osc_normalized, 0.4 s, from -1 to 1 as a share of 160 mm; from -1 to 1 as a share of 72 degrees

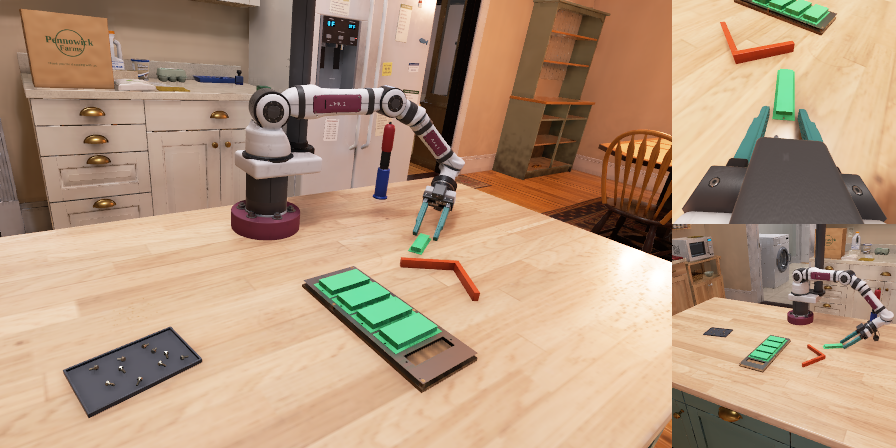R 233 338 17, 40 -72 -57, -87 -49 0, 42. Camera 863 -447 431, -73 56 -39, 58 81 9

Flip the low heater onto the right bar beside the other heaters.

[0.027, -0.032, 0.156, 0.073, 0.039, 0.004, -0.05]
